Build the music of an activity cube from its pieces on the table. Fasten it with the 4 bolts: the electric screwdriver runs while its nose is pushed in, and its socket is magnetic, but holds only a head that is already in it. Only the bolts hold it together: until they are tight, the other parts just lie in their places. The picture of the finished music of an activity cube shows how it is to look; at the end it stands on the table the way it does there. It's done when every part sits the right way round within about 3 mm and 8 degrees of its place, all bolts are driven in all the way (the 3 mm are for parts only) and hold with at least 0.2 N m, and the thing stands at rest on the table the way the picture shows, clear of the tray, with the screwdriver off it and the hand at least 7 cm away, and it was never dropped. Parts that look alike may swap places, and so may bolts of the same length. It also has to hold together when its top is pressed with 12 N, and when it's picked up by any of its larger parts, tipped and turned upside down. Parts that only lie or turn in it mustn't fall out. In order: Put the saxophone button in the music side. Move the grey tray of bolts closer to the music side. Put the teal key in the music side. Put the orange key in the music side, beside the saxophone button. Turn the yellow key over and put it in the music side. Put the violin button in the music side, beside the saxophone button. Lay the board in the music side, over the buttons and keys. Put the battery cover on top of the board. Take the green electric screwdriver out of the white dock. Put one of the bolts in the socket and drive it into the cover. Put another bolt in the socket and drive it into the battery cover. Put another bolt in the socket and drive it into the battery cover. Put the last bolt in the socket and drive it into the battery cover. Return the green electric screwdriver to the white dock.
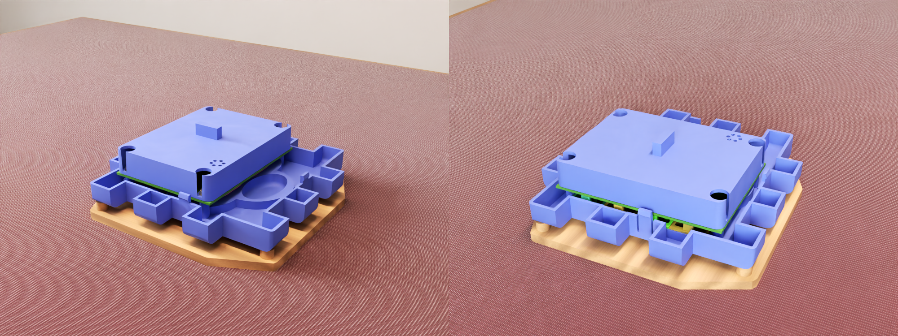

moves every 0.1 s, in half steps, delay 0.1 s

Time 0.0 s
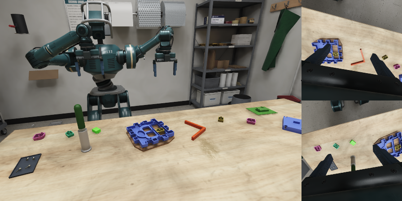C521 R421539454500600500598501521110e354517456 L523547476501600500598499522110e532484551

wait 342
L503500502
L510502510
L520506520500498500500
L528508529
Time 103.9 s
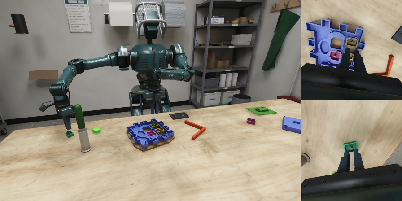C521 R389606429501600500427501568013e380534501 L506592440500600500590500543012e559548492

R498508499
R500514497
R501520498
R501524498
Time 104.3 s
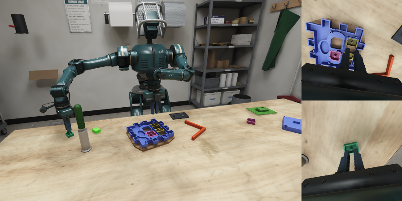C521 R389609429501600500427501568013e381534501 L506592440500600500590500543012e559548492

R501526498
R500522500
R498516499500498500500
R498510499
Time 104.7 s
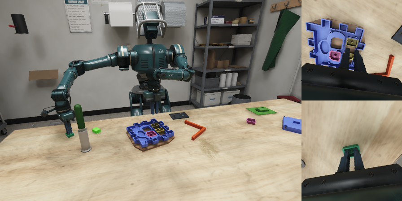C521 R389613429501600500427501568013e382536500 L506592440500600500590500543012e559548492

R500508500
R502504501
hold
hold
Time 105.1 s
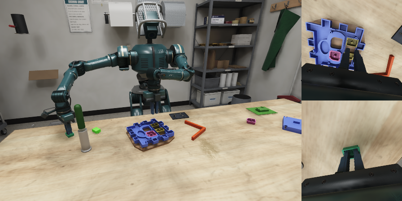C521 R389615428501600500426501567013e382537499 L506592440500600500590500543012e559548492

R500500500500500500487
hold
hold
hold
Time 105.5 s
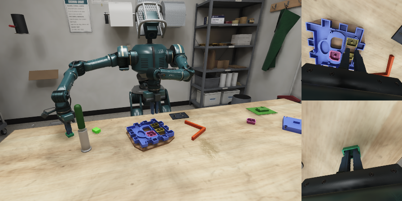C521 R389615428501600500426501567008e382536499 L506592440500600500590500543012e559548492

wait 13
R500494500 L505500504
R500486500 L511498509
R500470500 L525496517500498500500
R500454500 L537496524
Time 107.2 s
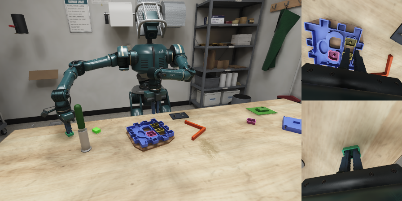C521 R389613429501600500426500567008e382536500 L508592441500600500590500543012e561548493

R504438501 L553496536500498500500e567514514
R510428503500498500500 L566496548501496498500e585508517
R524430505502494501500 L576496556501496498500e597498524
R537440508503490500500 L582494558500496500500e605484530
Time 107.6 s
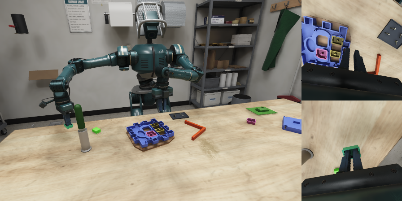C521 R390600429501600500425501567008e380533502 L520591450501600500589500545012e574551495

R557456511501484498500 L586494559502496501500e602482538
R573472516500480500500 L586496559503496500500
R588486520500476500500 L585494557503496500500
R598494520500474500500 L587494557501496498500e589480555
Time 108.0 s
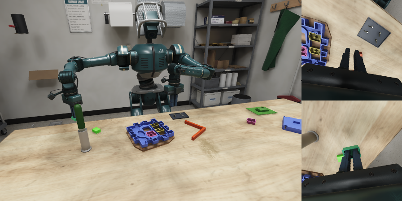C521 R403591432500600500418500557008e379530503 L537590462500600500588500548012e596549503

R602500518500474500500 L587494557501496498500
R603500511501474498500 L589492558502494501500e582478570
R603500504501472498500e530504458 L589492561502494501500
R602500498500472500500 L589492561
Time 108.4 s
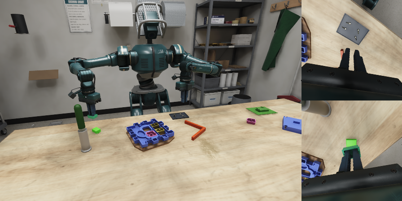C521 R425591435500600501408500540008e382532498 L556588474500600500586500551012e614546516

R604502492500472500500 L588490563501496498500
R604504486500474500500 L587490561
R601502479498474499500 L583492556501496498500
R600500478498474499500 L578496550
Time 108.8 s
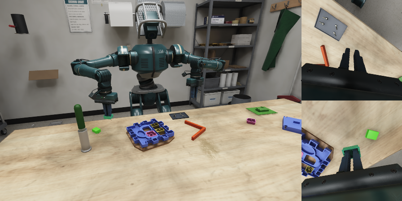C521 R447591433500600501402500521008e392533487 L575586487501600500585499553012e627542536

R600500481500474500500 L564498541500496500500
R601500484500472500500 L552498535
R599502485498472499500 L535498524
R598502484498474499500e578498461 L522498514
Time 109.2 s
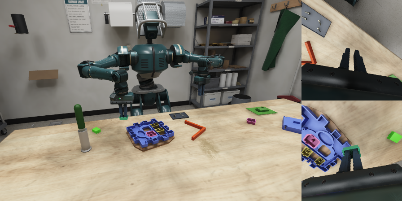C521 R468591429500600501400500501008e407535475 L587586496501600500584500555012e634537553

R599502483500474500500 L511500506
R603500481500472500500
R604502479500472500500
R603500478498474499500 L500500500
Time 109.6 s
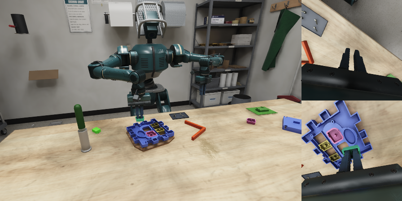C521 R489592425500600501402500481008e425535467 L589586497501600500584499555012e634536557

R596506483498474499500 L500500500500498500500
R585514487498476499500
R571526489498482499500
R556536490498486499500
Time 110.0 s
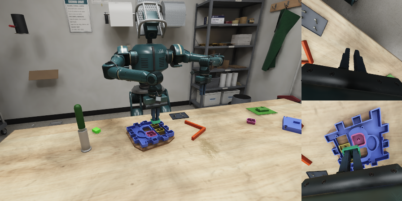C521 R507593422500600501406500465008e446536465 L589586497501600500583499556012e634536557

R533542493500490500500
R518544496
R507536498
R503524500498500499500
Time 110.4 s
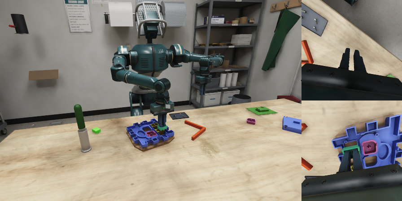C521 R515602420500600501409500458008e457539466 L589586497501600500583499556012e634536557

R500512500
hold
hold
hold
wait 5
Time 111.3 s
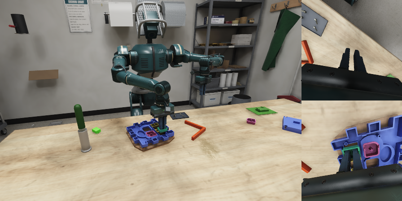C521 R515605420500600501409501458008e457541466 L589586497501600500583499555012e634536557

R500502500
R500504497499498502500
R501506498
R501508498500498500500
R500510500
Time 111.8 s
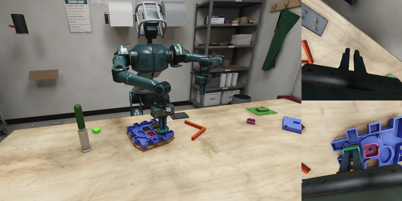C521 R515605420500600500410500457008e458541466 L589586497501600500583499556012e634536557

R500508500498498499500
R502508501
R500506500
R500506500
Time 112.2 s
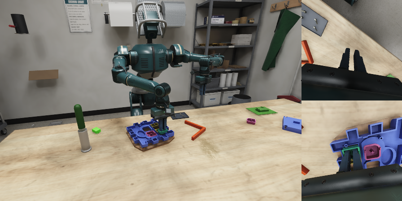C521 R516607420500600500410500456008e458542466 L589586497501600500583499556012e634536557

R500506500
R500508500
R500510500
R500510500
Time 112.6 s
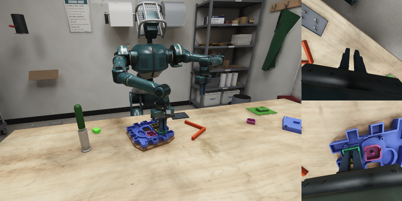C521 R515609420500600500410500456008e458543467 L589586497501600500583499556012e634536557

R500510500
R501510498
R501510498
R500508500
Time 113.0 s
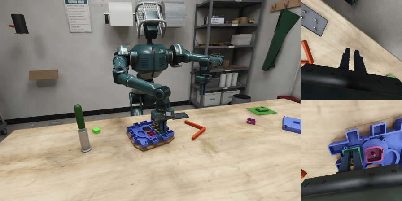C521 R516611420500600500410500456008e459544467 L589586497501600500583499555012e634536557

R500506500
R498504499
R500500500
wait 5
R498500499500500500514
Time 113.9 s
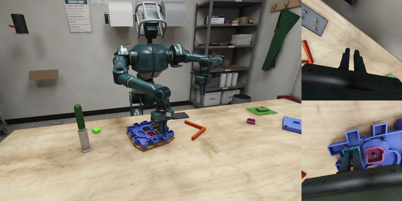C521 R516612420500600500410500456008e459544467 L589586497501600500583499555012e634536557

R500500497500500500504
hold
hold
R502500501
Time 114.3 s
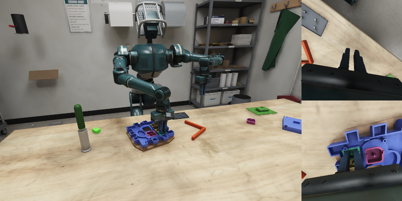C521 R515612419500600500410500456012e459544467 L589586497501600500583499555012e634536557

hold
hold
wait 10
R500498500
R499490502
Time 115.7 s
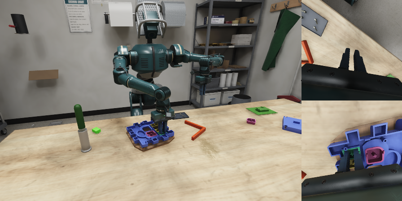C521 R516612419500600500410500456012e459544467 L589586497501600500583499555012e634536557

R499478502
R497462500
R496448499500496500500
R486438502502490501500
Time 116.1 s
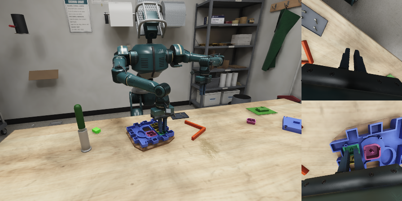C521 R515606420500600499410500456012e457542466 L589586497501600500583499555012e634536557

R474438505502484501539
R456448509500472500500
R436462511500460500500
R418478515502450501500
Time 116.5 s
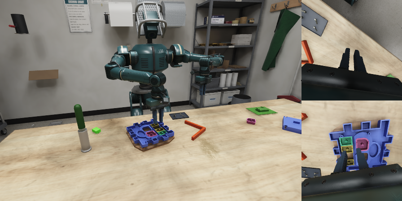C521 R510595421500600499416500445026e449536465 L589586497501600500583499555012e634536557

R405490518502442501500
R397498519502438501500
R394502520502436501500
R394502520502434501500
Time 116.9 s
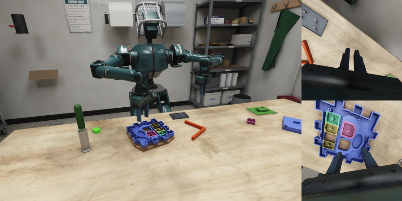C521 R491592424500600499445499417051e429534466 L589586497501600500583499555012e634536557

R395500518502434501500
R394500517502434501500
R397500516502434501500
R397500516502434501500
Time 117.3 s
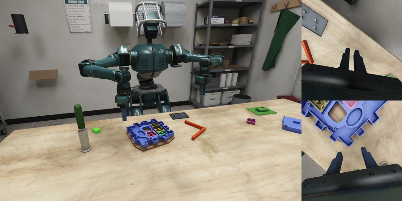C521 R466592428499600500496500400051e409533474 L589586497501600500583499556012e634536557

R397500516502434501500
R395500518502434501500
R398500518502434501500
R401506517500438500500
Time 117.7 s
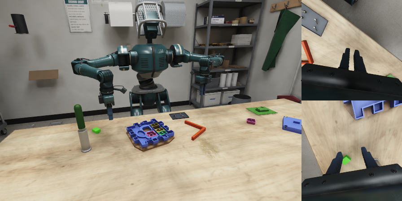C521 R443592432499600500543500410051e394532485 L589586497501600500583499556012e634536557

R411516517500446500500
R426530514502454501500
R446538509502464501500
R466542504502478501500
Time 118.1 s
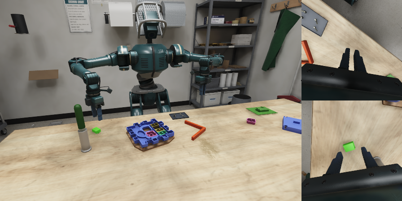C521 R426596435499600500573500432051e384531496 L589586497501600500583499556012e634536557

R480538503500490500500
R492530501500496500500
R497520500
hold
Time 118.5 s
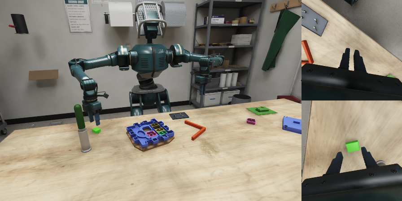C521 R423603436500600500578500437051e383533498 L589586497501600500583499556012e634536557

hold
hold
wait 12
R500502500
R501508498
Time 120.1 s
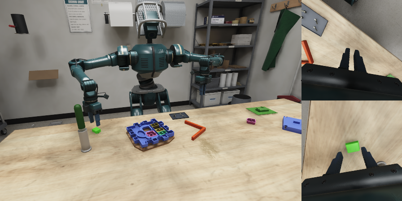C521 R423604436499600500578501437051e383533498 L589586497501600500583499555012e634536557

R501514496
R501524496
R502530497498498499500
R501534498
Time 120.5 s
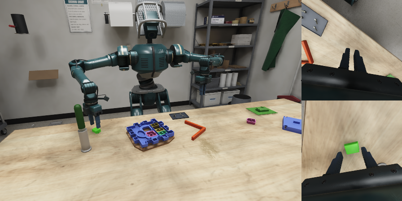C521 R423608435499600500578501437051e383534497 L589586497501600500583499555012e634536557

R500532497
R498526499
R500518500
R500510500
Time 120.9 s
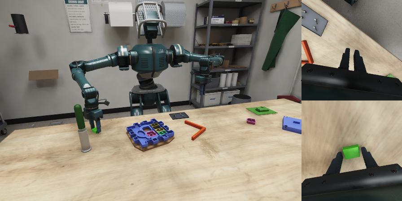C521 R423614435500600500578500438051e384536496 L589586497501600500583499555012e634536557

R500506500
hold
hold
R500500500499500502460
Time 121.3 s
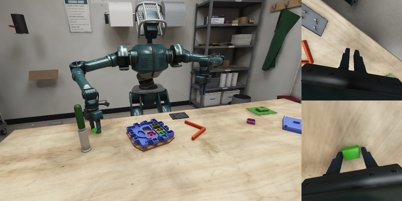C521 R423615435500600499578500438051e385537496 L589586497501600500583499556012e634536557

R500500500499500502460
R500500500500500500460
R500500500500500500490
R500502500500500500490
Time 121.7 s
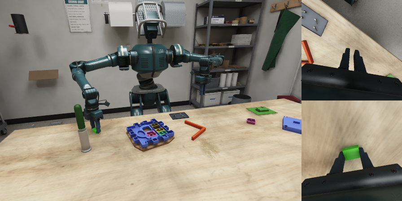C521 R423615435500600499578500438039e384537496 L589586497501600500583499555012e634536557

R498502499500500500490
R498502499500500500490e501494498
hold
hold
R500502500
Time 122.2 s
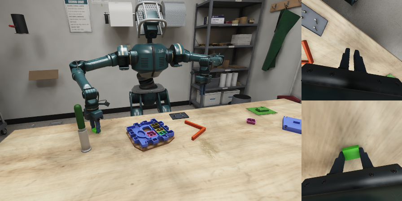C521 R423615435500600499578500438039e385536496 L589586497501600500583499556012e634535557

hold
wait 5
R500496500 L497500498500498503500
R501488498 L491498496500494507500
R501468498 L480496490499488517500
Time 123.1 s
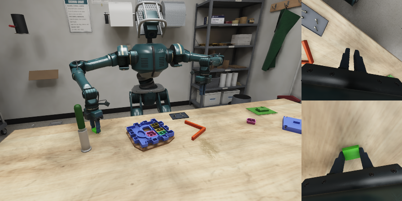C521 R423614435499600499578500438039e385536496 L589586496499600500583500556012e634535557

R500450500 L469494484501480526500
R506434502502502497500 L457492477499472537500
R514424505503504492500 L448488470500466546500
R530426510505506486500 L438486465501462554500
